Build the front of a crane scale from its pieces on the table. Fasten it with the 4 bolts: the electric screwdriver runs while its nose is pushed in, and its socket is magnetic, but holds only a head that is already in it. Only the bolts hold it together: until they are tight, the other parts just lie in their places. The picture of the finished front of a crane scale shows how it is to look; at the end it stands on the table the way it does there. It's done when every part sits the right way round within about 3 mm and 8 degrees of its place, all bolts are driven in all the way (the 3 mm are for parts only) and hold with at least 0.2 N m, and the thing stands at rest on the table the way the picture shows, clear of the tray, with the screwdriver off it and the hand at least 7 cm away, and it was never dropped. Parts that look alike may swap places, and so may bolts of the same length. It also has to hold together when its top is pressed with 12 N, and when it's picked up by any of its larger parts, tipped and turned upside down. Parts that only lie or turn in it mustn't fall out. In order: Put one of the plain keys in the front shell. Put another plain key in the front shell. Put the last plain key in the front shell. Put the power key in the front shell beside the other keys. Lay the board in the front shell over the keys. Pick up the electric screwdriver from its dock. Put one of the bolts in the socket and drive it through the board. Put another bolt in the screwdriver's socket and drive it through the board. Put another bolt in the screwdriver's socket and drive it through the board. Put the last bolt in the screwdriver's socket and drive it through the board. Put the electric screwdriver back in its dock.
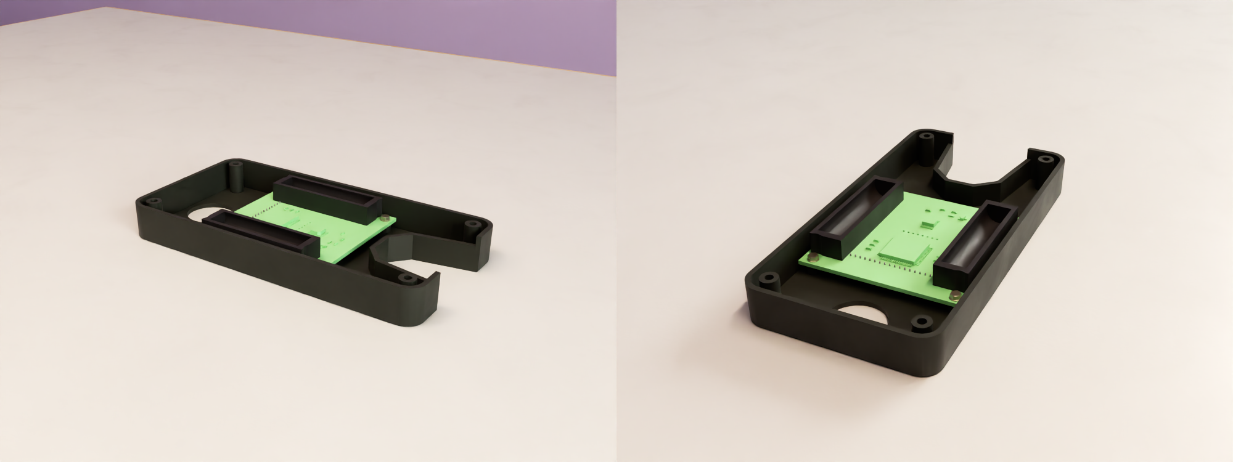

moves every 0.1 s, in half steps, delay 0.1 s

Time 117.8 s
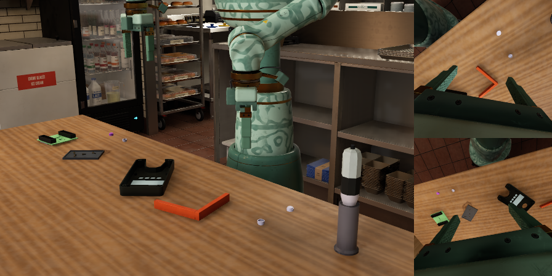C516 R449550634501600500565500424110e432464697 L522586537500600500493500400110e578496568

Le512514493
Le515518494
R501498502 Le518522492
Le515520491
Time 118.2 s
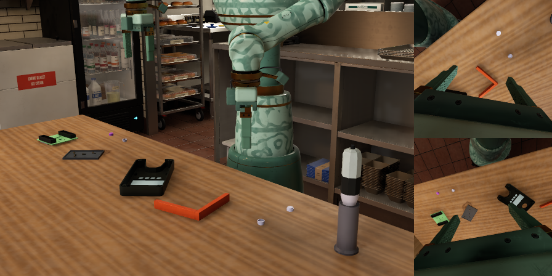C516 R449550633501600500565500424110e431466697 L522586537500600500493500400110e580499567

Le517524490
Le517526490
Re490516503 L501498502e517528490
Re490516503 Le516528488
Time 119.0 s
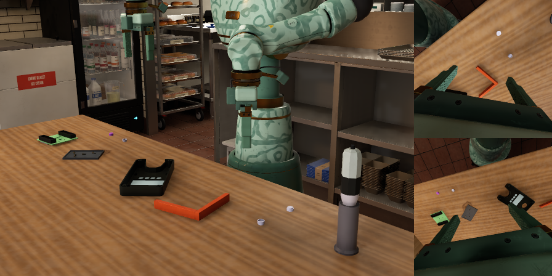C516 R449550633501600500565500424110e428473699 L522586537500600500494500400110e587510562

Re490522503 Le511532484
Re492522502 Le511532484
Re492522502 Le510530485
Re492520502 Le509530483
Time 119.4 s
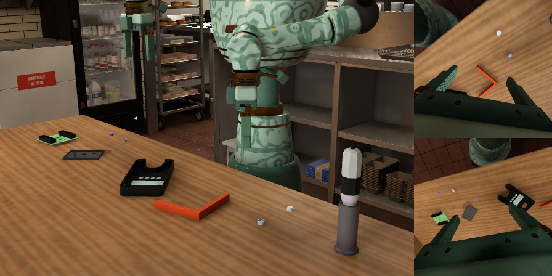C516 R449550634501600500565500424110e426477700 L522586537500600500493500400110e590517559

Re491520501 Le507528484
Re493520500 L500500500e505528485
Re493520500 Le505524485
Le505522485
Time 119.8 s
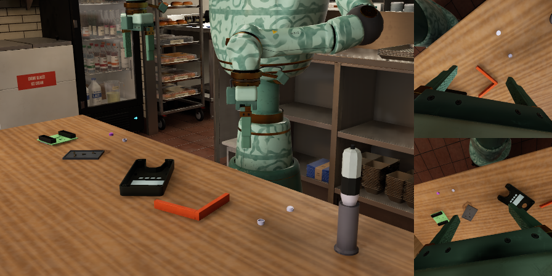C516 R449550634501600500565500424110e424482700 L522586537500600500494500400110e592523556

Le504520486
Le503520489
hold
R500502500e497512499 L500502500e501514490
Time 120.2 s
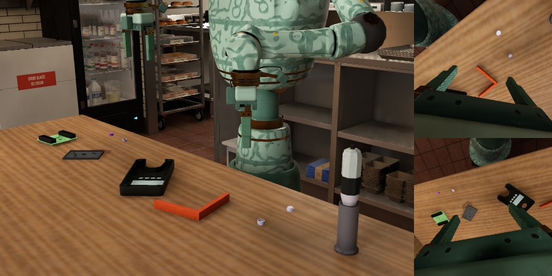C516 R449550633501600500565500424110e423485700 L522586537500600500494500400110e593527553

hold
Le502514492
hold
hold
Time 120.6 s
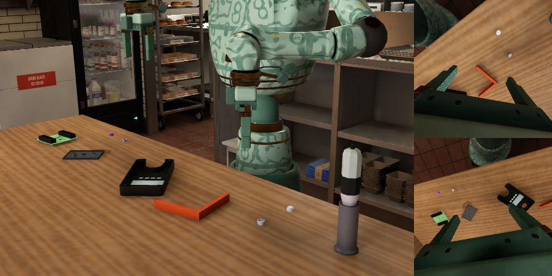C516 R449550633501600500565500424110e422487700 L522586537500600500494500400110e594529551

hold
hold
L501502502
hold
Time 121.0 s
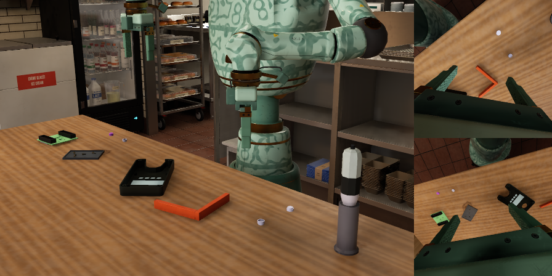C516 R449550633501600500565500424110e422488700 L522586537500600500494500400110e594530551

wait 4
L500498500
R501498502e497508499 Le500508493
hold
Le501512490
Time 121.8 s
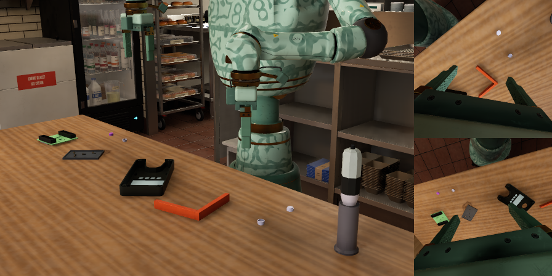C516 R449550634501600500565500424110e422488700 L522586537500600500494500400110e594531550

hold
Re495514499 Le502516487
Re495516499 L500496500e502516485
Le501520483
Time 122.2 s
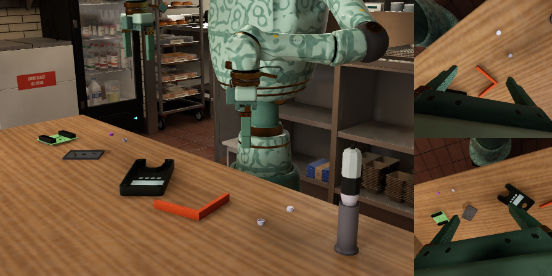C516 R449550634501600500565500424110e421490700 L522586537500600500494500400110e594533549

Re494516497 Le501516483
Re494518497 Le500518484
R501498502e494520497 Le500518484
Re494520497 Le500518484
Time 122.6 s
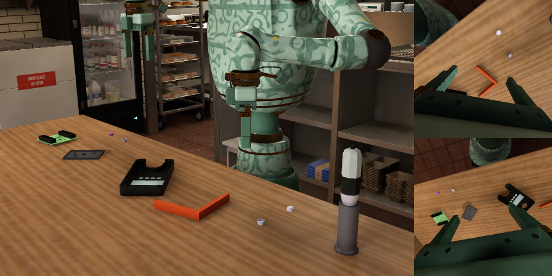C516 R449550634501600500565500424110e420495700 L522586537500600500494500400110e594537545

Re492522495 Le499518482
Re494522494 Le499520479
Re494522494 Le498520480
Re493522492 Le498518480
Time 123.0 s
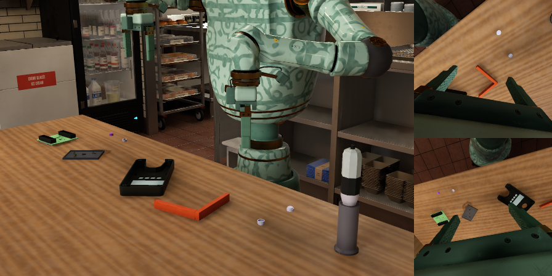C516 R449550634501600500565500424110e419499699 L522586537500600500494500400110e594541541

Re493522492 Le498518480
Re493522492 Le496518481
Re493522492 Le497518483
Re493522492 Le497518483
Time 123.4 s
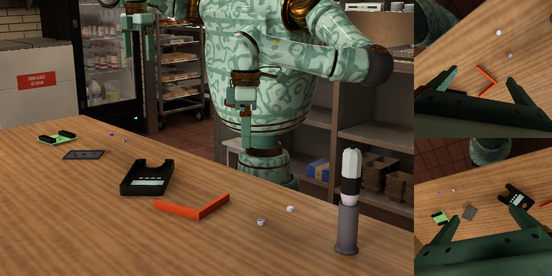C516 R449550634501600500565500424110e417504698 L522586537500600500494500400110e594545537

Re495520491 Le495516484
Re495520491 Le496516486
Le496514486
hold
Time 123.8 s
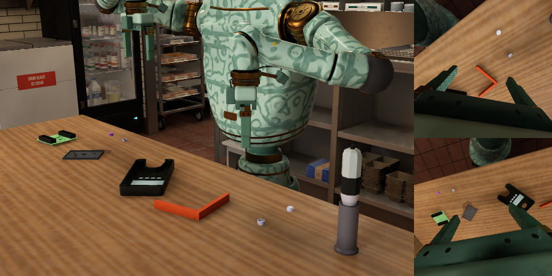C516 R449550634501600500565500424110e416508697 L522586537500600500494500400110e593548534

R500502500e496514493 L501502502e496514489
hold
Re496516493 Le496514489
hold
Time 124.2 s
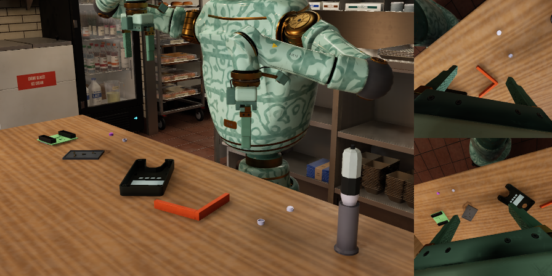C516 R449550634501600500565500424110e415511695 L522586537500600500494500400110e592551532

Le498510492
L500498500
hold
hold
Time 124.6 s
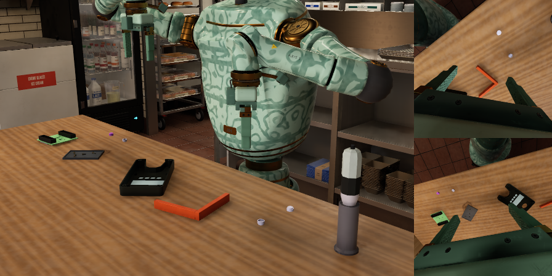C516 R449550634501600500565500424110e415513695 L522586537500600500494500400110e592552531

hold
hold
R500502500
hold
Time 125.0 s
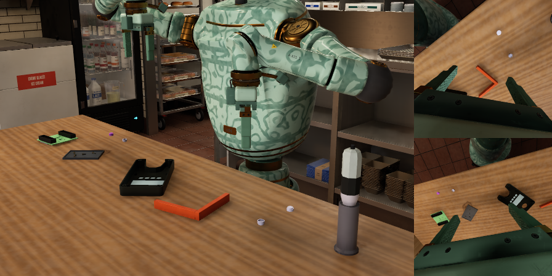C516 R448550634501600500565500424110e415513695 L522586537500600500494500400110e592552531

hold
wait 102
R500504504502502499500
R498516513506506494500
R492530526513512487500
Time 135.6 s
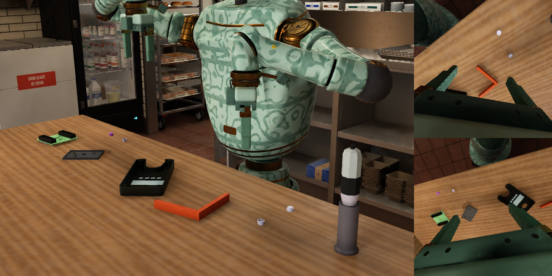C516 R448551634501600501564500423110e415513695 L522586537500600500494500400110e592552531

R486548543521520481500 L500500500
R481562555525526476497
R479572559526530478500
R477576560525530483469
